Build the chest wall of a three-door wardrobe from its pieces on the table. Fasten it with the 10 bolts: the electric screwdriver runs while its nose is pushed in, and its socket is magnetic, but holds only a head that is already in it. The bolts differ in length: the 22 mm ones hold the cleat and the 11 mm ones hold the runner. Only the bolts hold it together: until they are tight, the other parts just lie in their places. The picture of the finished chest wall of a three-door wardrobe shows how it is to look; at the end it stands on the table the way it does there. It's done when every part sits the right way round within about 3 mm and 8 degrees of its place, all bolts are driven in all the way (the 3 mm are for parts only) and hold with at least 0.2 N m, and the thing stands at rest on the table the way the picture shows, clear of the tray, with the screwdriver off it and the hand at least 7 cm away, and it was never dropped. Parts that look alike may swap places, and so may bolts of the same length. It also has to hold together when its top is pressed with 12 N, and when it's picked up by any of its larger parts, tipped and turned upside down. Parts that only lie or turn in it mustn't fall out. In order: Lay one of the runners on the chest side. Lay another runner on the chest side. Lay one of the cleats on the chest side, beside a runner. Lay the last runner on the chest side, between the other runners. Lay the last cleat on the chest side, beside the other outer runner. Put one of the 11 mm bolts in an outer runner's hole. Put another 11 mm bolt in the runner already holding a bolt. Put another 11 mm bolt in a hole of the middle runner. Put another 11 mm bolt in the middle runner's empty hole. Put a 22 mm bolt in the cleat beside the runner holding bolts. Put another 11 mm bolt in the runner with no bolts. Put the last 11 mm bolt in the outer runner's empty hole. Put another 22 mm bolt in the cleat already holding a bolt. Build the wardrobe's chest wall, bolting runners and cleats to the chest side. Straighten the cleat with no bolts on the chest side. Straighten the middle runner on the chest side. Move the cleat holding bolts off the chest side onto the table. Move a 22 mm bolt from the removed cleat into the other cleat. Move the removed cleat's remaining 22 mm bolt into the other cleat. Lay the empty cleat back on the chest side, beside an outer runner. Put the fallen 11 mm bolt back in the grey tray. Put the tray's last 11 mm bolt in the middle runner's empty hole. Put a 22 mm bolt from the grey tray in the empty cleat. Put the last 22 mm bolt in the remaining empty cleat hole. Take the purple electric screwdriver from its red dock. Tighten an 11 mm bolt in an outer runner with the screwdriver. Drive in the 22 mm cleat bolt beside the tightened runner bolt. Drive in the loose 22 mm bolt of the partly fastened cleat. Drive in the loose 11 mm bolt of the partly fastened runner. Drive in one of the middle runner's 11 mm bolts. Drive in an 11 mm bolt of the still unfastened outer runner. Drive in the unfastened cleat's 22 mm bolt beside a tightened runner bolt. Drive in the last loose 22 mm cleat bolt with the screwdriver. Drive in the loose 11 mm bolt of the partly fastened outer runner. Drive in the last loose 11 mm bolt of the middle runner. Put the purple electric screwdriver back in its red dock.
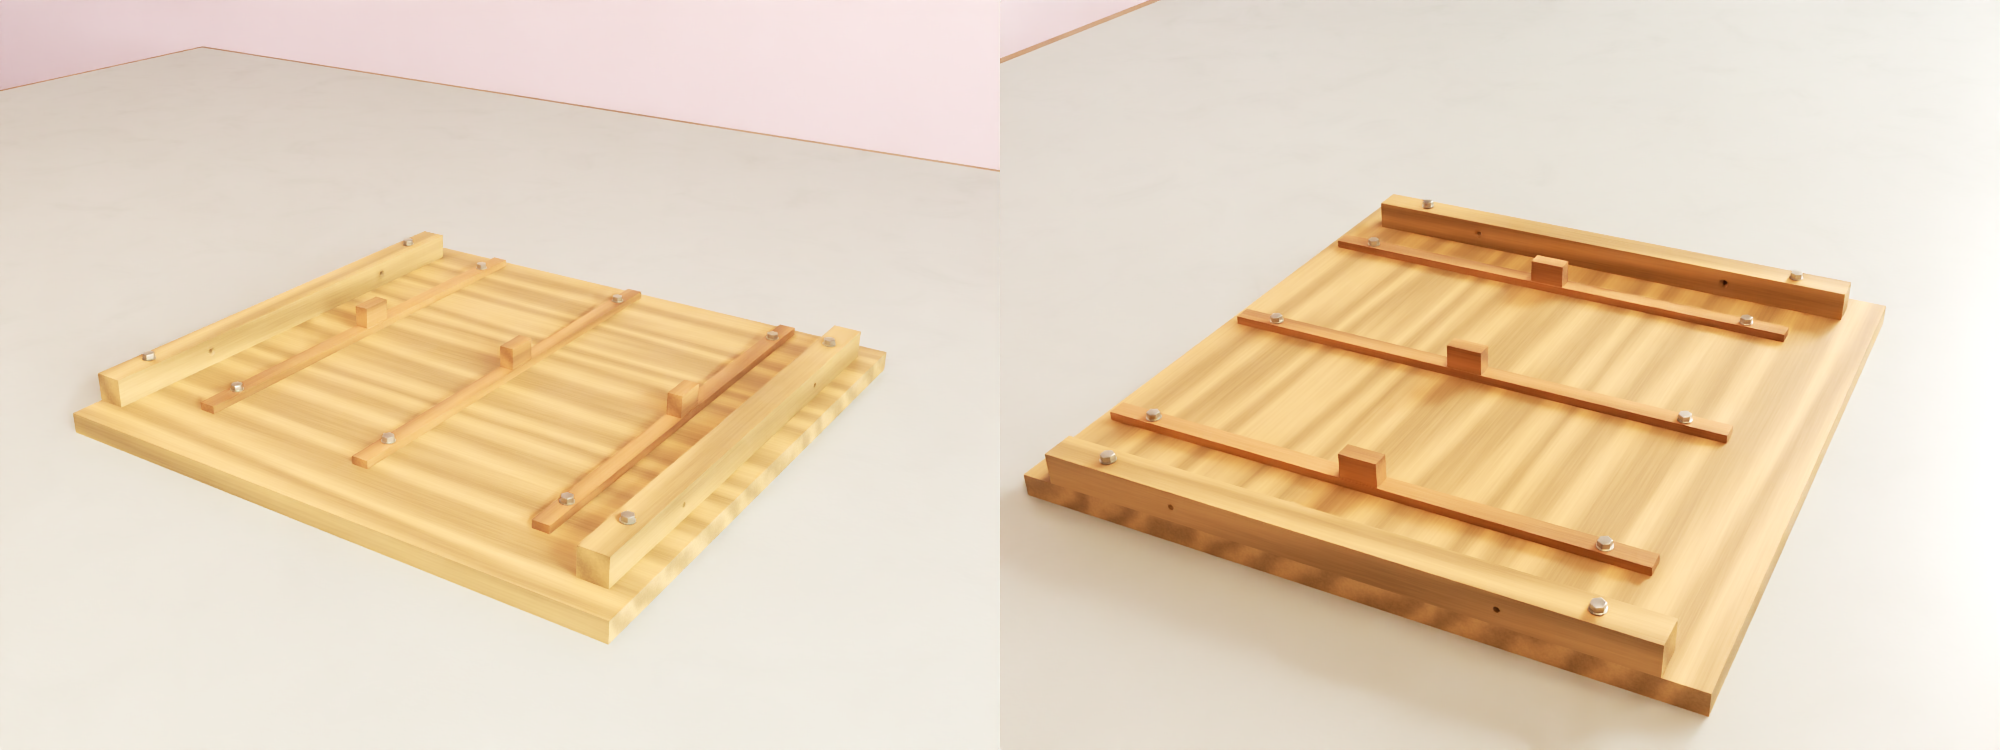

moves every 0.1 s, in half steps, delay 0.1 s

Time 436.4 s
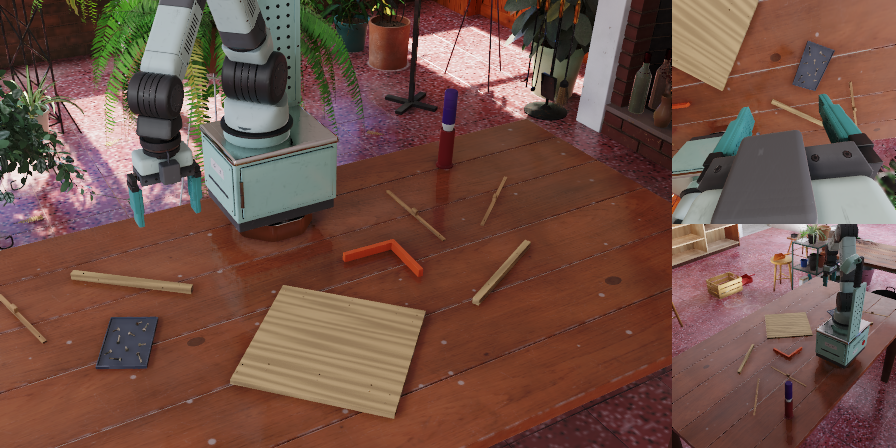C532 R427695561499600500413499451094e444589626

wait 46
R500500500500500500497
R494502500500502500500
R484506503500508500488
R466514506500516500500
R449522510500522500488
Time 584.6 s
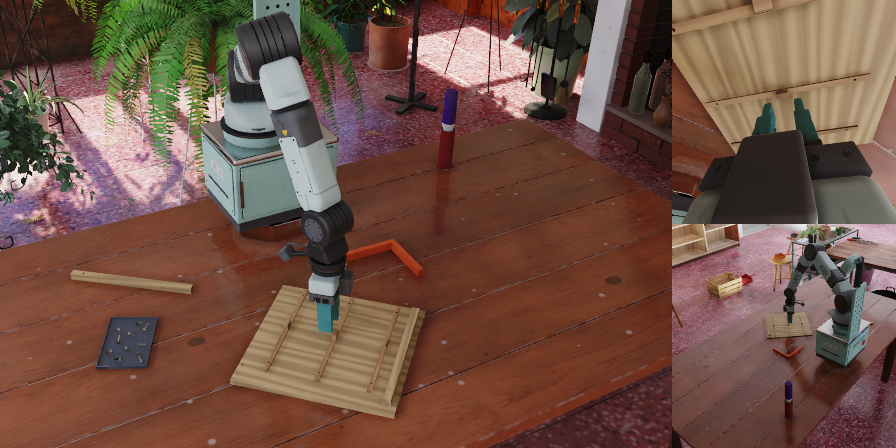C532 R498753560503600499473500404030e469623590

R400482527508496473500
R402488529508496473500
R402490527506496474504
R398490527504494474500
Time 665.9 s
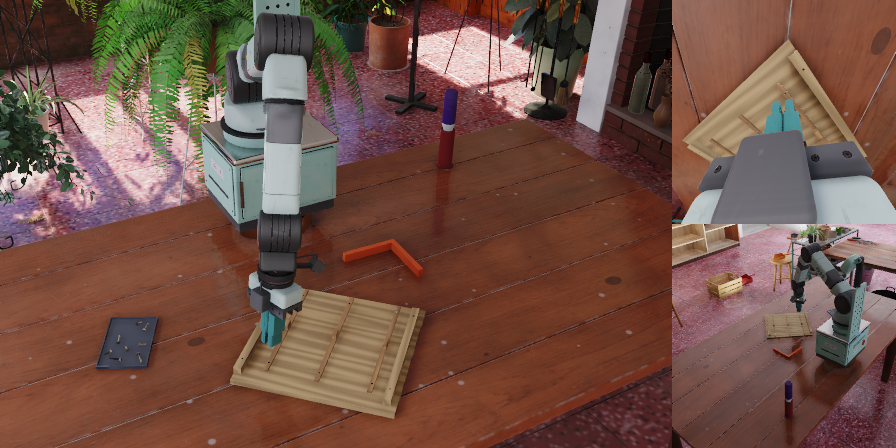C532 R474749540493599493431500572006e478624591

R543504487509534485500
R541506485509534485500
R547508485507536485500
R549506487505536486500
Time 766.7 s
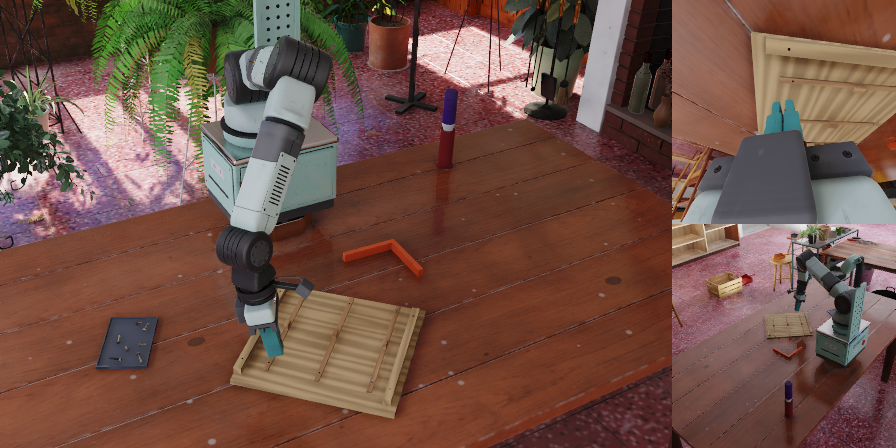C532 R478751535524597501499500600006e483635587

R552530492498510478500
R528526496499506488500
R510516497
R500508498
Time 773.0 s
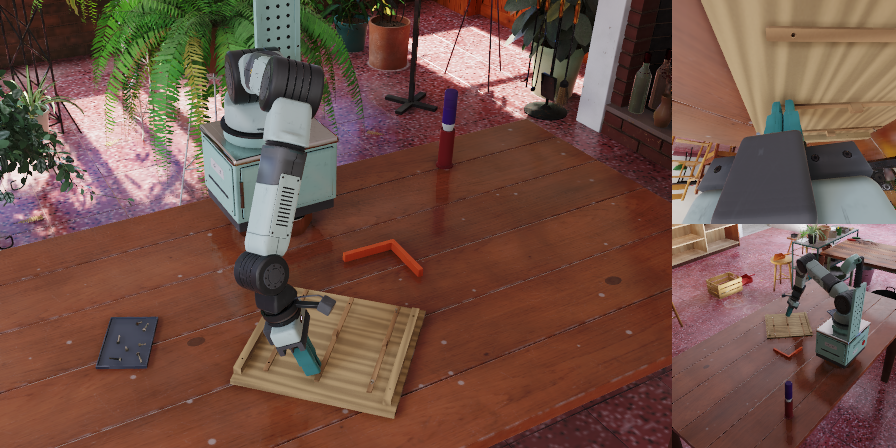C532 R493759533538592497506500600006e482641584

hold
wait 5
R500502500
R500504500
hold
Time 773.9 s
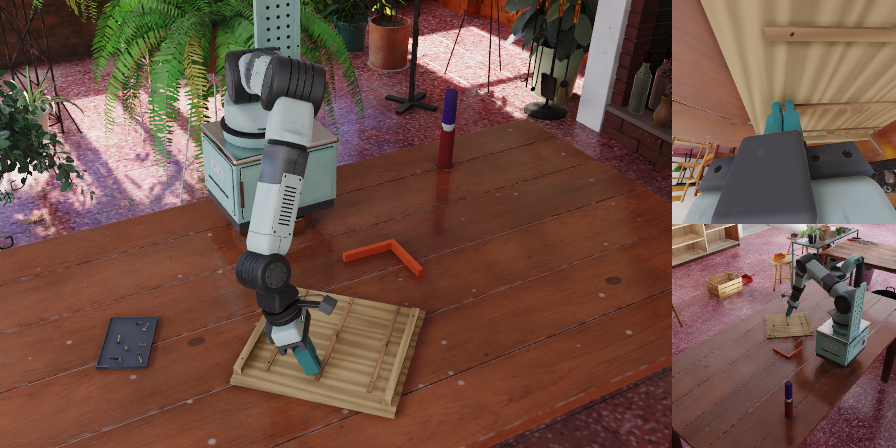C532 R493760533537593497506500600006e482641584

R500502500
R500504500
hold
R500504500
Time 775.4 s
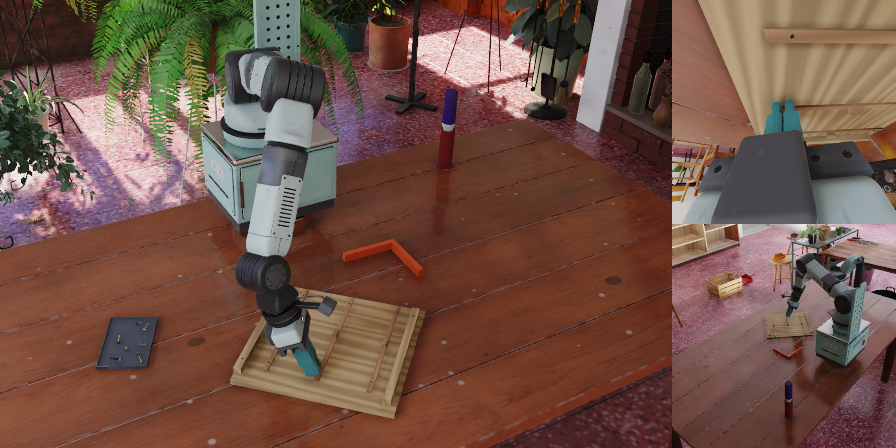C532 R493760533538593497506500600006e482642584

hold
hold
hold
hold
hold
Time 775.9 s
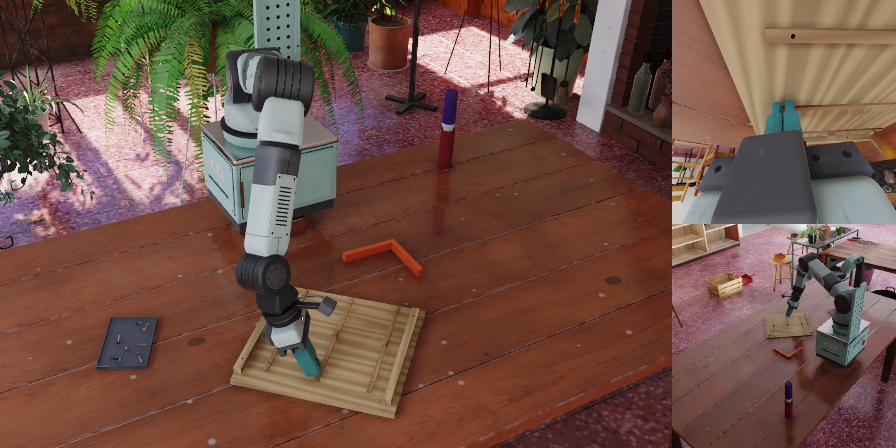C532 R493760533538593497506501600006e478641583

hold
hold
hold
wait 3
R500500500
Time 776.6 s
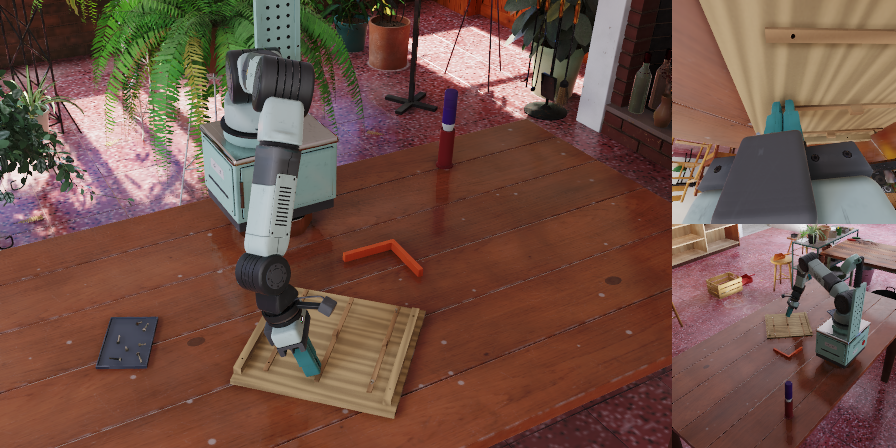C532 R493760533538593497506501600006e478641583

R500498498500500498500
R500496496500500494500
hold
hold
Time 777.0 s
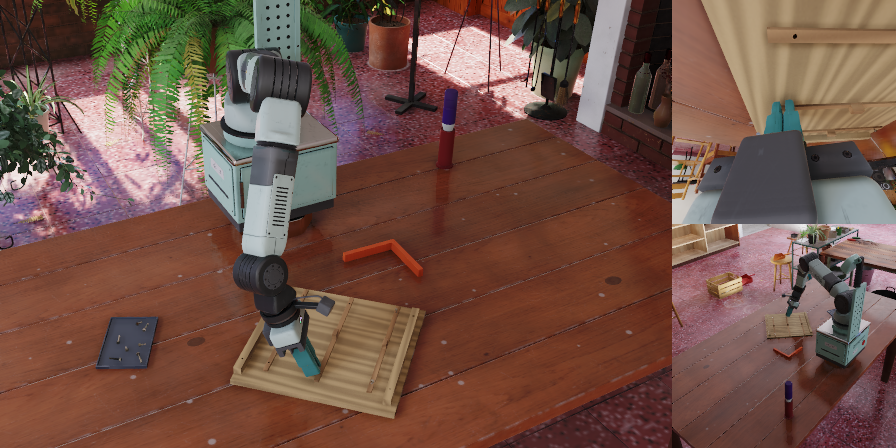C532 R493760533540592497507501600006e477641583

hold
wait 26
R500500500500496500500
R500500502500494498500
R500500502500494498500
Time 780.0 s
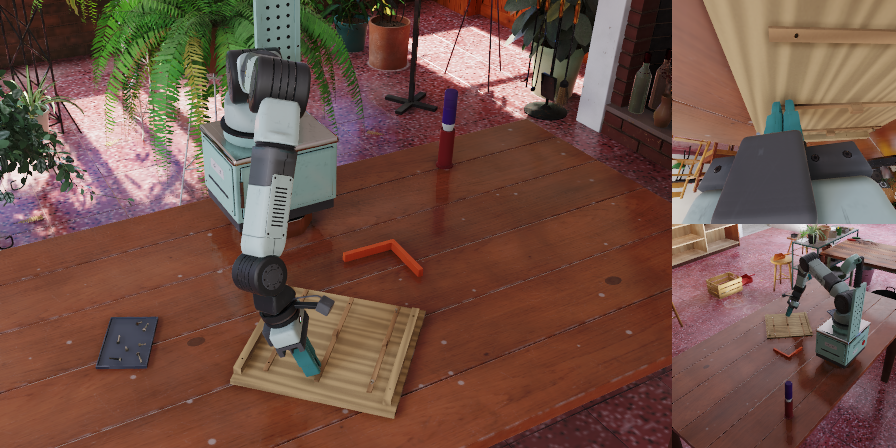C532 R493760533540592498505501600006e476641583

hold
hold
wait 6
R500502500
R500504500
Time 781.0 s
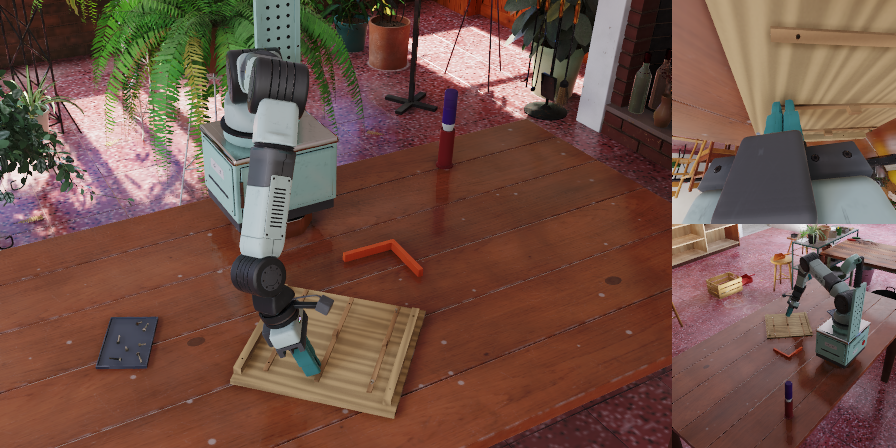C532 R493760533541591498503501600006e476641583

R500504500
R500504500
hold
R500504500
hold
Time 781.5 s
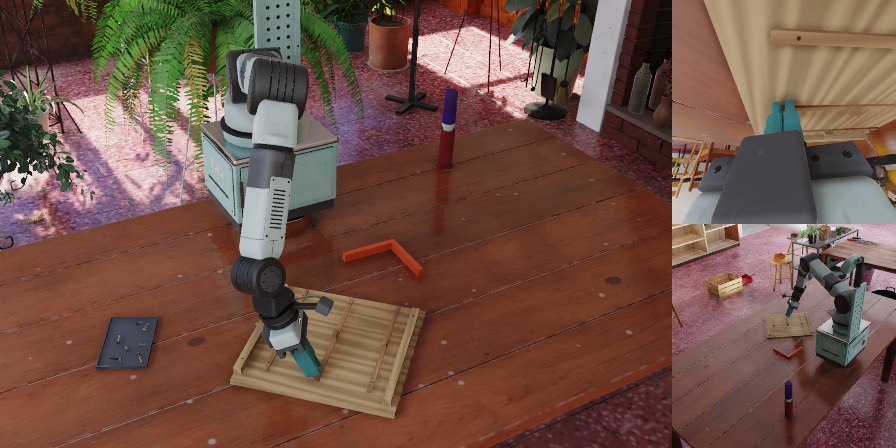C532 R493760533541591498503501600006e475642583

hold
hold
hold
hold
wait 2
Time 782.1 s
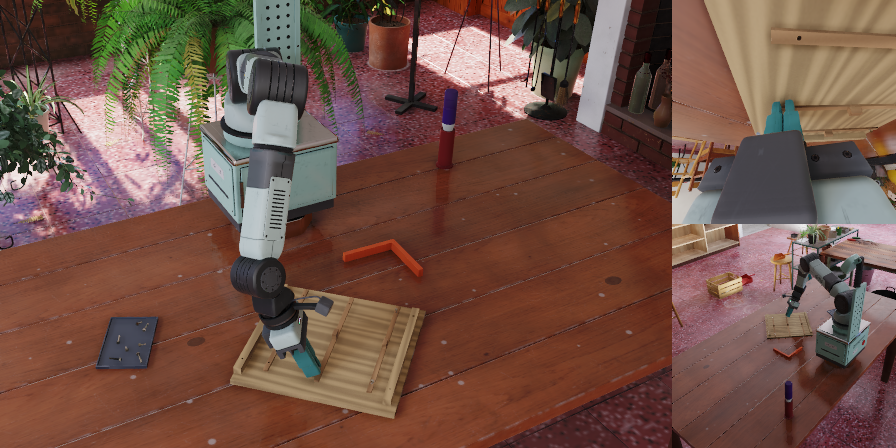C532 R493760533541591498503501600006e475642583

Re480498497
hold
hold
hold
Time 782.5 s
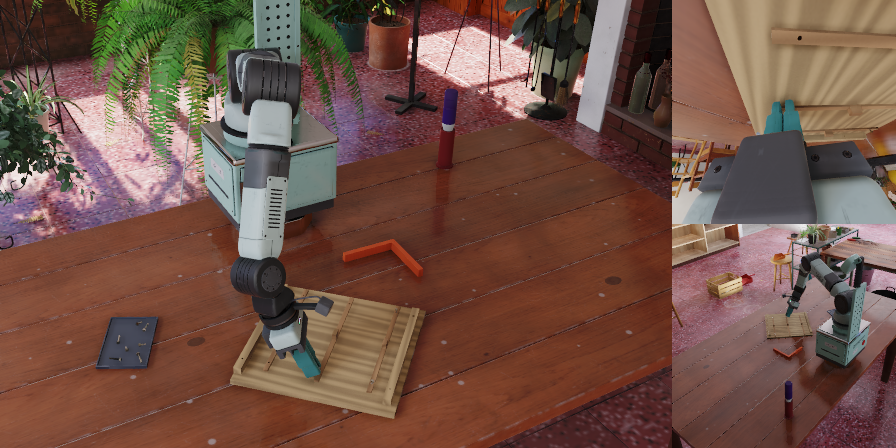C532 R493760533541591498503501600006e473641582

hold
hold
hold
hold
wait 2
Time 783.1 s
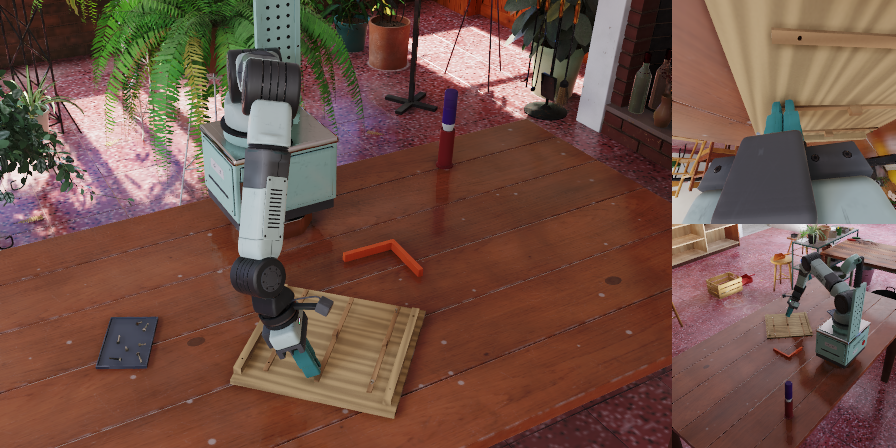C532 R493760533541591498503501600006e473641582

hold
hold
hold
R498502502
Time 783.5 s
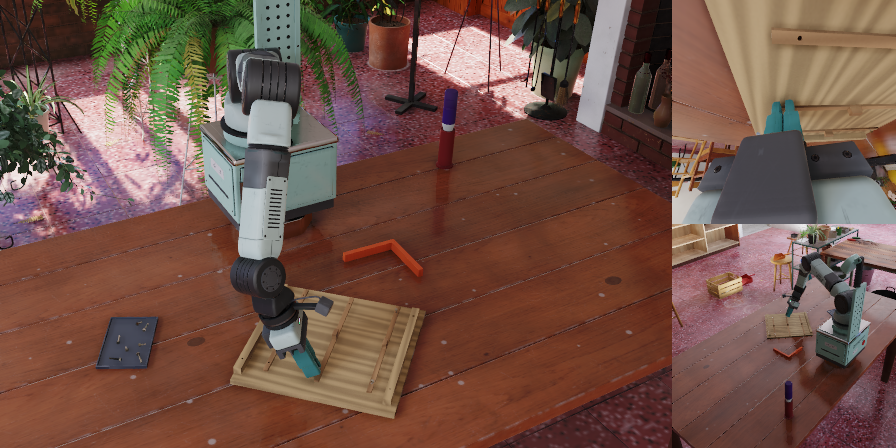C532 R493760533541591498503501600006e473641582

R498500500
R500498500502502502500
R500496502502504502500
R500496502500506502500
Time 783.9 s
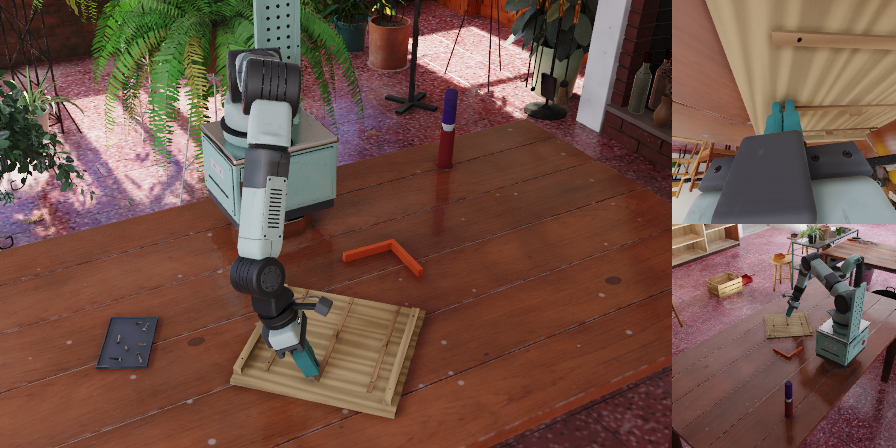C532 R493760533541591498503500600006e473641582

hold
R502500500500502500500
hold
hold
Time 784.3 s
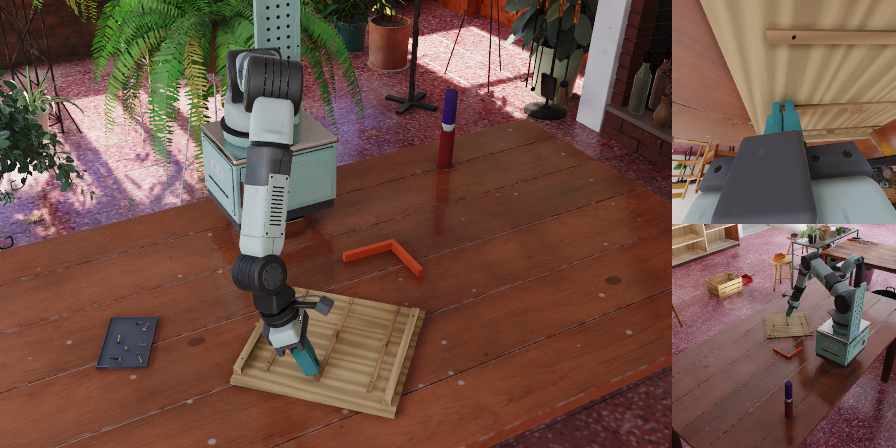C532 R493760533540592497506500600006e474640583

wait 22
R500500502500498502500
R500500502500496504500
R502498502500498504500
hold
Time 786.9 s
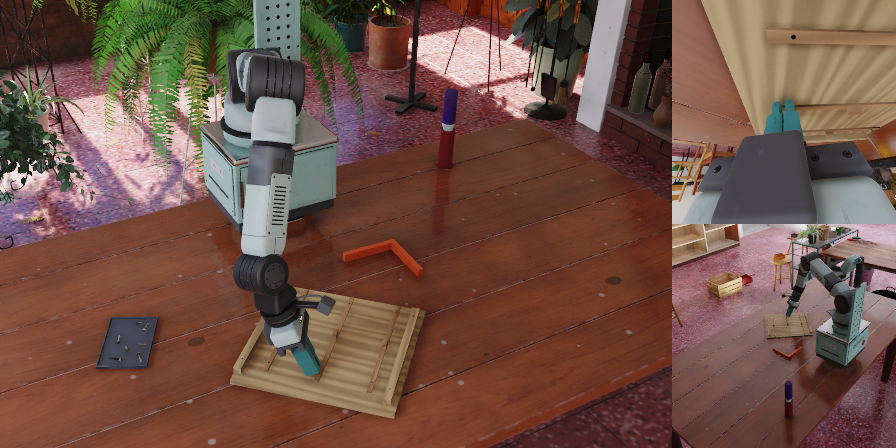C532 R493760533538592498505500600006e474640583

R500500500
hold
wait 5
R500502500
R500504500
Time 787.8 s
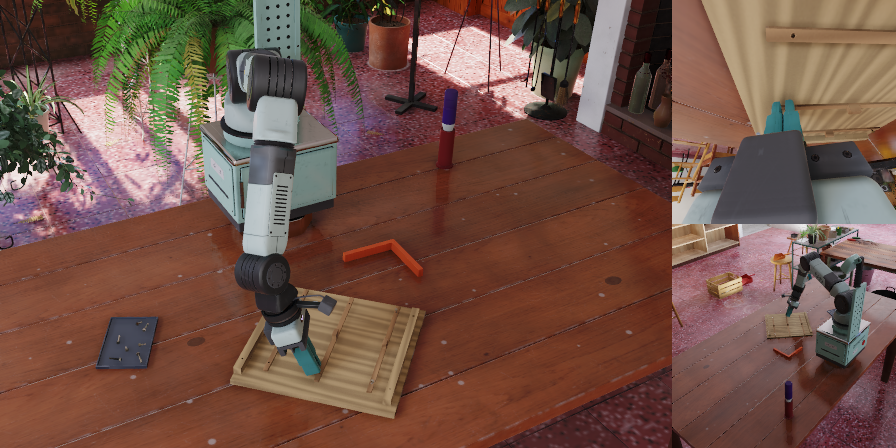C532 R493760533538593498505500600006e475640583

R500504500
R500504500
R500504500
hold
hold
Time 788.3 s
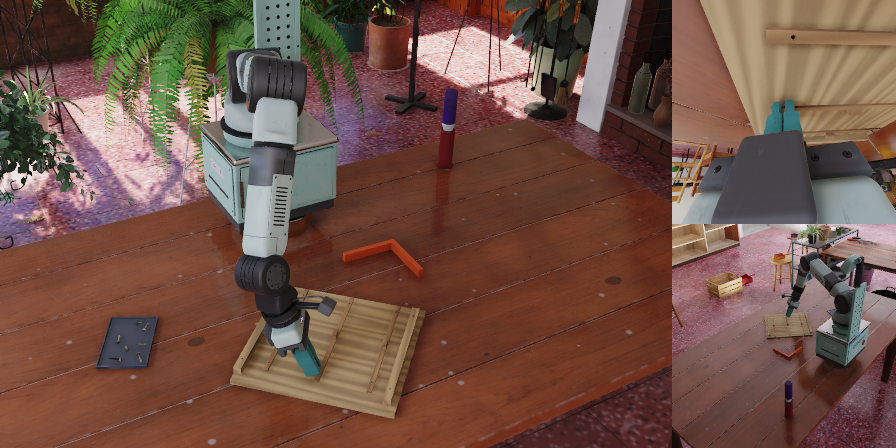C532 R493760533538592498505500600006e475641583

hold
hold
hold
hold
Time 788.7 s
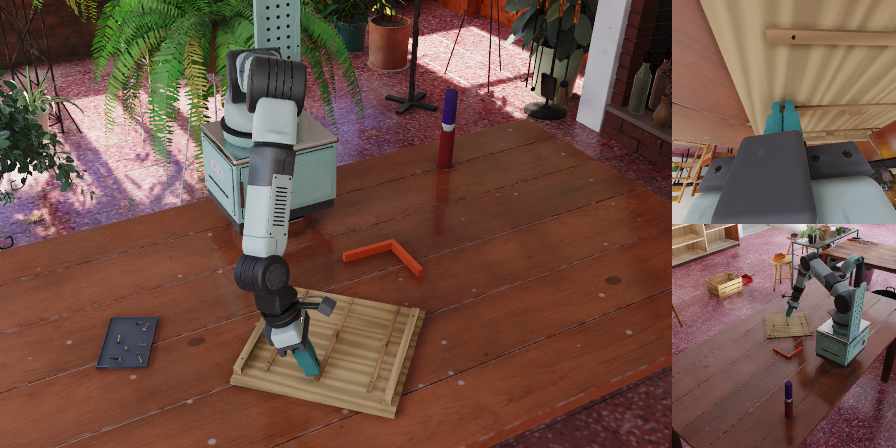C532 R493760533538592498505500600006e475641583

hold
hold
hold
Re488500497
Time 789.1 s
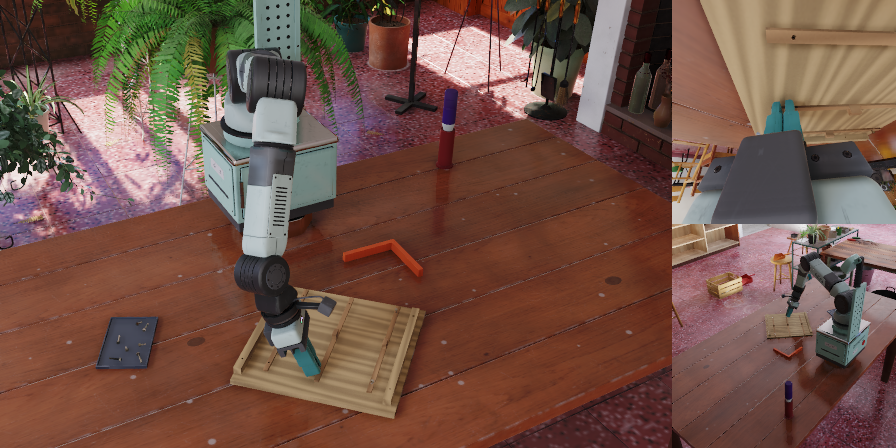C532 R493760533538592498505500600006e475641583

hold
hold
hold
hold
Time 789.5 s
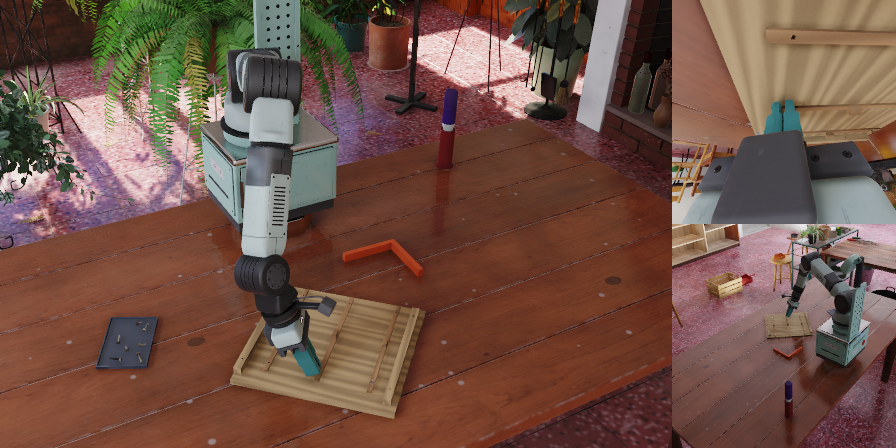C532 R493760533538592498505500600006e473640583

hold
hold
hold
hold
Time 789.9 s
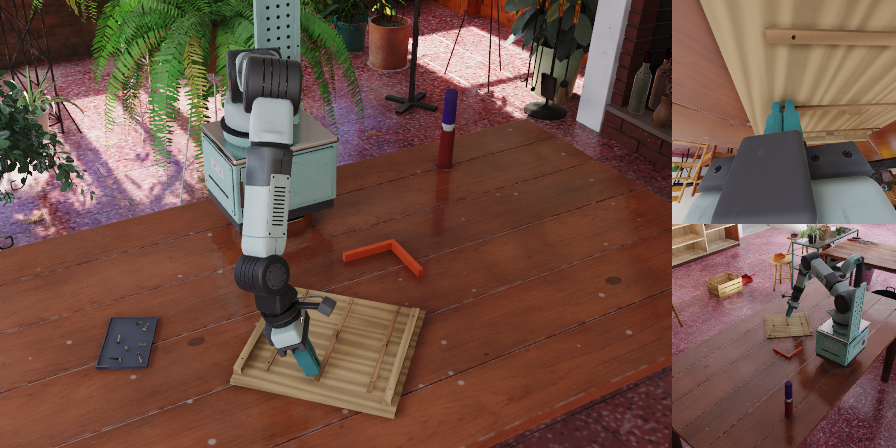C532 R493760533538592498505500600006e473640583

hold
hold
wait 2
R500500500
R498498500
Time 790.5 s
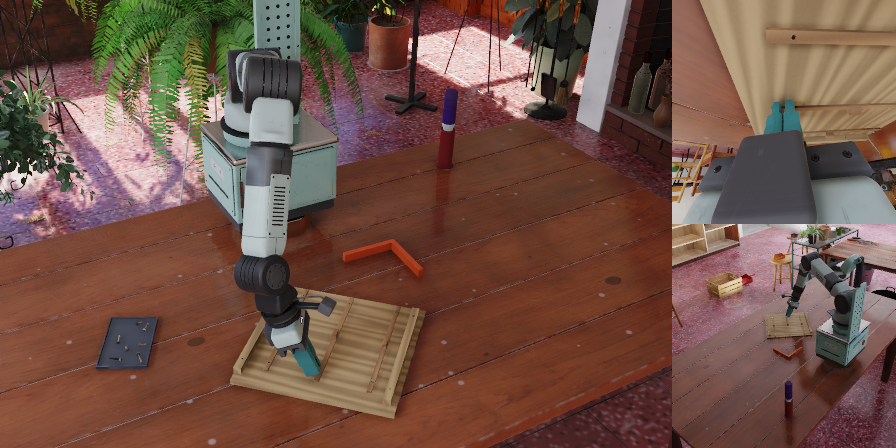C532 R493760533538592498505500600006e473640583

R498496498500502498500
R498496496500502496500
R500498498500502496500
hold
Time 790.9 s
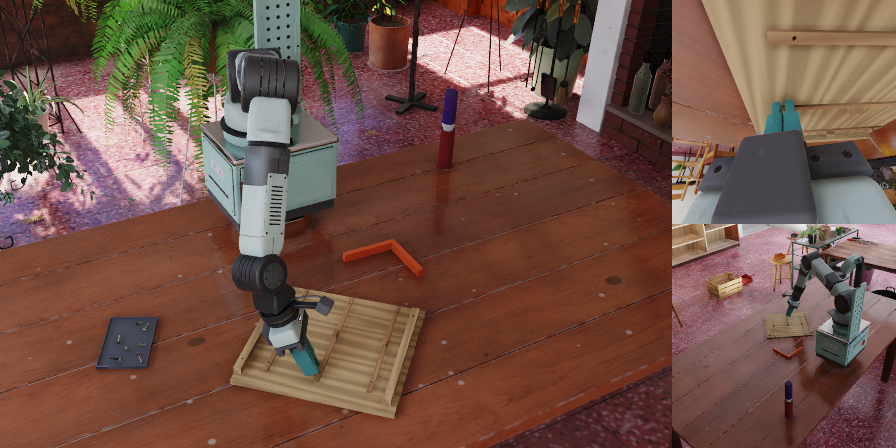C532 R492759533539592498506500600006e472640583

hold
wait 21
R500500500500498498500
R500500500500494496500
hold
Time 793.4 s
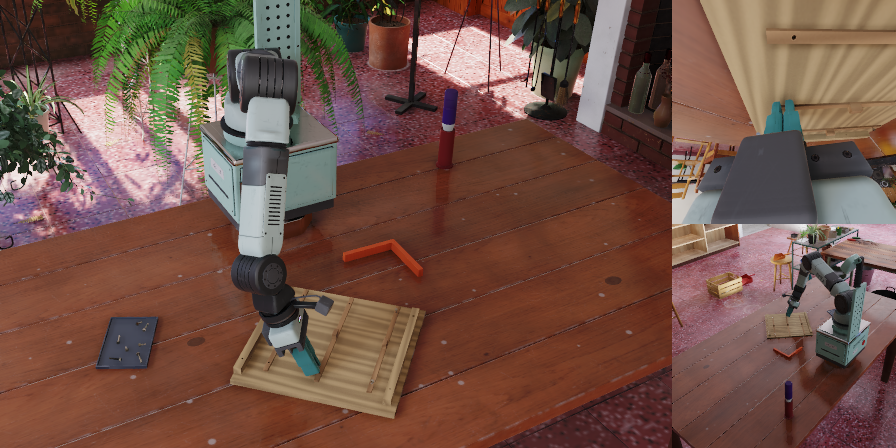C532 R493759533540591498506500600006e471640582

hold
hold
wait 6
R500502500
R500504500
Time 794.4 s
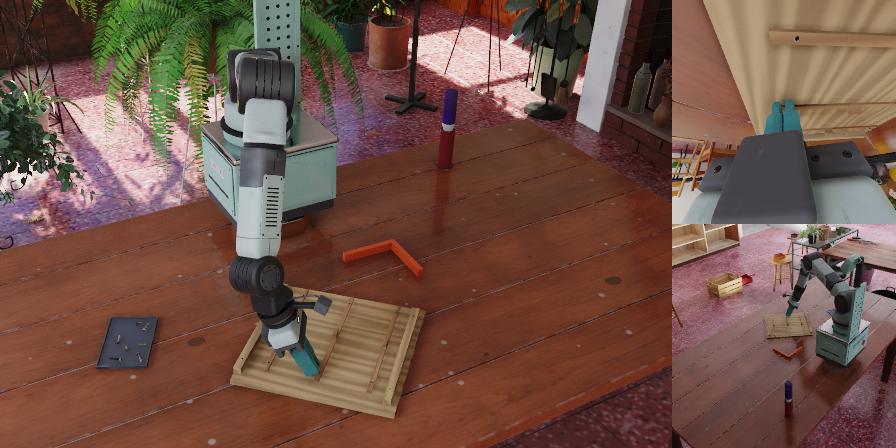C532 R493760533542591498504500600006e471641582

R500504500
R500504500
hold
R500504500
hold
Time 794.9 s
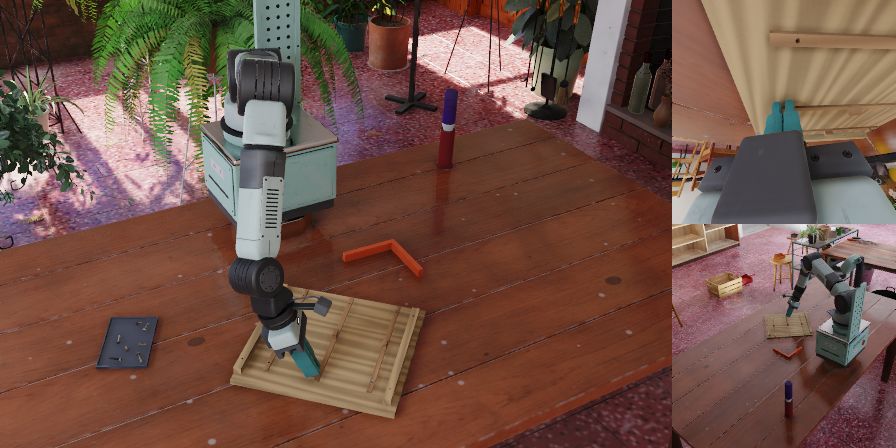C532 R493760533542591498504500600006e470641582

hold
hold
hold
hold
hold
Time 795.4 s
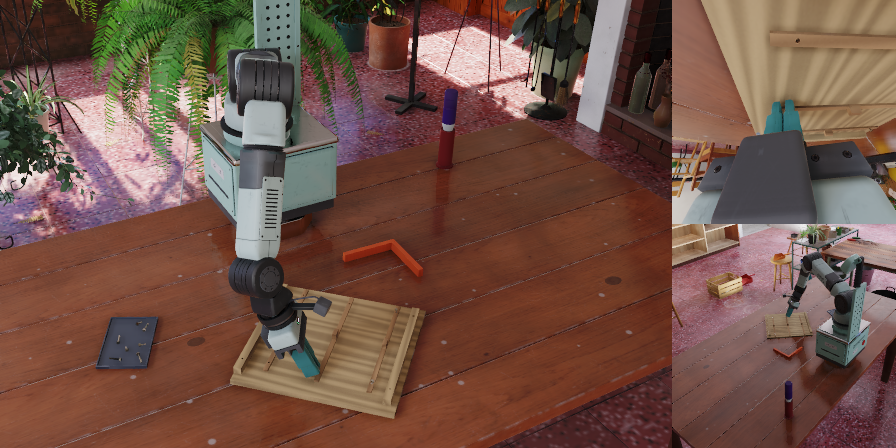C532 R493760533542591499504500600006e470641582

hold
Re488500499
hold
hold
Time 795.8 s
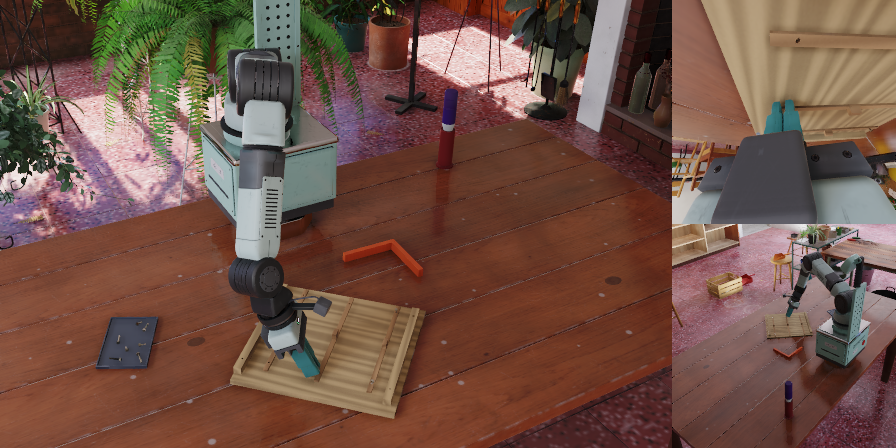C532 R493760533542591499504500600006e469641582

hold
hold
hold
hold
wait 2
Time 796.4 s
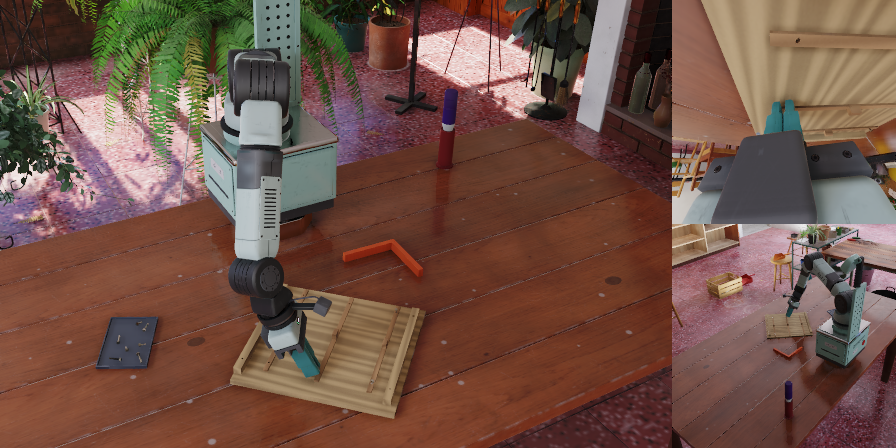C532 R493760533542591499504500600006e469641582

hold
hold
hold
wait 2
R500502500
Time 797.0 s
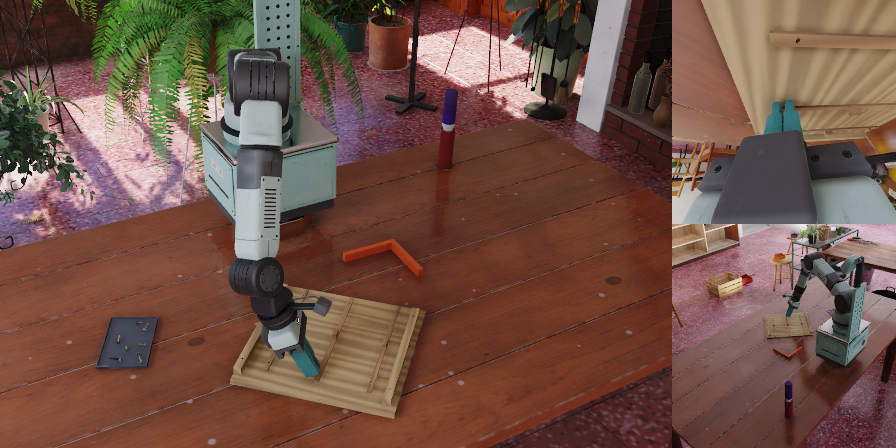C532 R493760533542591499504500600006e469641582

R500500500
R500498500
R504496500500504502500
R506496502500506504500
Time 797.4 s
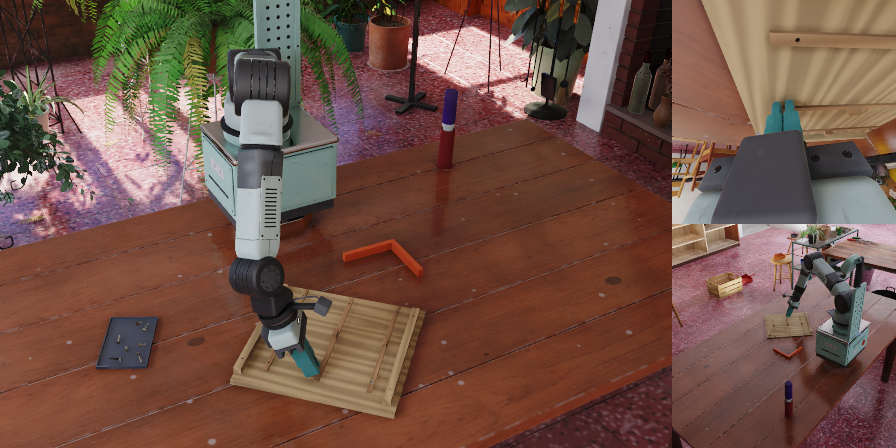C532 R493760533541591498504500600006e469641582

hold
hold
hold
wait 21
R498500500500502498500
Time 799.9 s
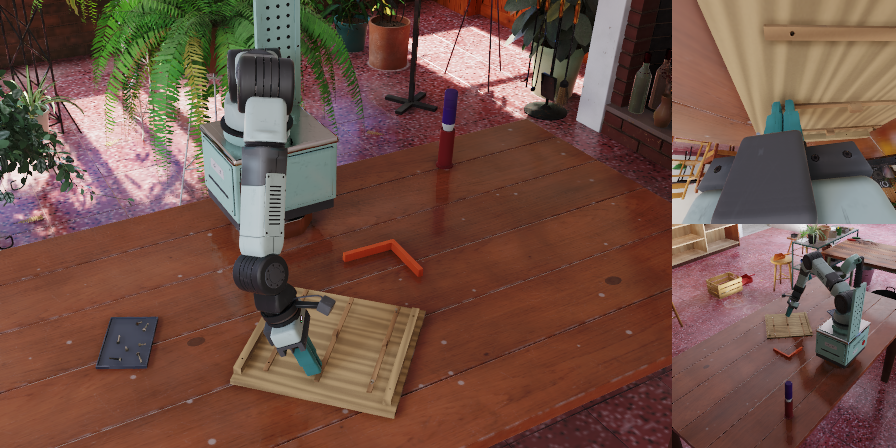C532 R493760533540592497506500600006e470640582

R498502500500504496500
hold
R500500500
hold
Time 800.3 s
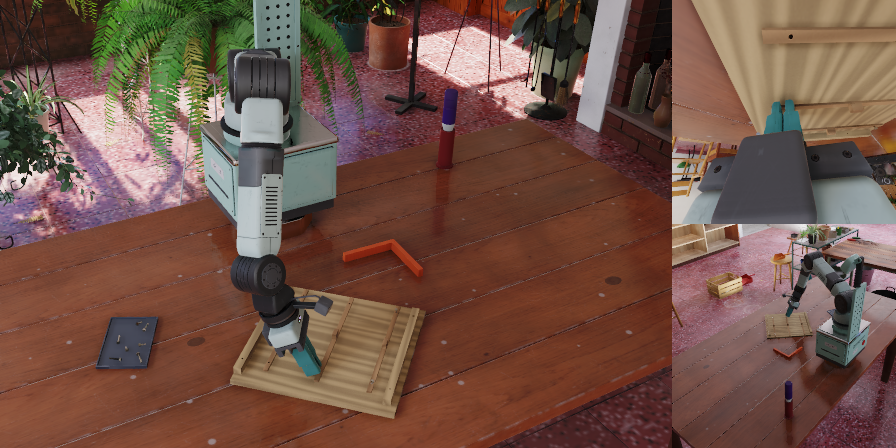C532 R493760533541591497508500600006e469640582

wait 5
R500502500
R500504500
R500504500
R500504500
R500504500
